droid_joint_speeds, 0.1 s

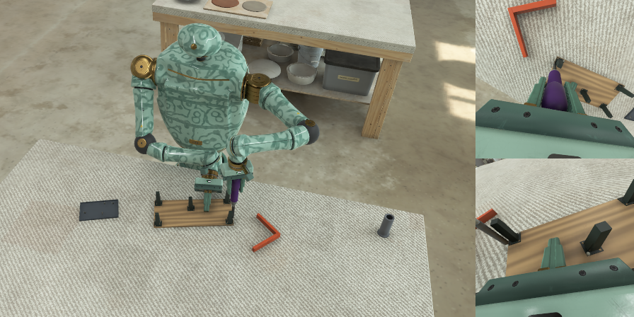R joints 50 -5 -88 88 129 101 51, 473 136 22, 84 15 -52, 17 -99 0, 0. L joints 96 52 -82 109 -131 116 46, 487 246 171, 1 1 -100, 47 -89 0, 35. Torso joints 256. Base. Camera 1794 445 1441, -76 -12 -65, -21 98 7

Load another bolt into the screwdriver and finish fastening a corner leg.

[0.00, 0.00, 0.00, 0.00, 0.00, 0.00, 0.00, 1.00, 0.02, -0.03, 0.00, -0.04, 0.00, 0.01, -0.01, 0.77, 0.000, 0.000, 0.000, 0.00]
